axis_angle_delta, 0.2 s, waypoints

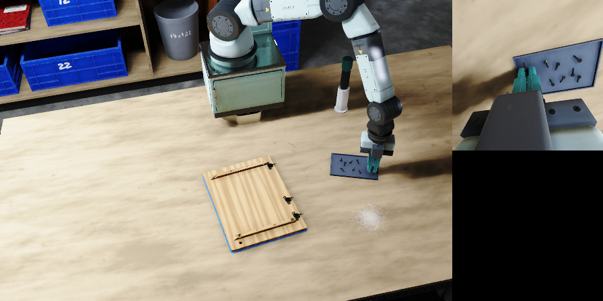R 411 324 24, 7 -3 -100, -40 -92 0, 6. Camera 1352 -247 1173, -70 9 -71, 18 98 -6

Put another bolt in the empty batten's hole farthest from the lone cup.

position: -0.4 -1.7 2.1; rotation: -0.22 0.10 0.97 2.1; gripper: 0.0
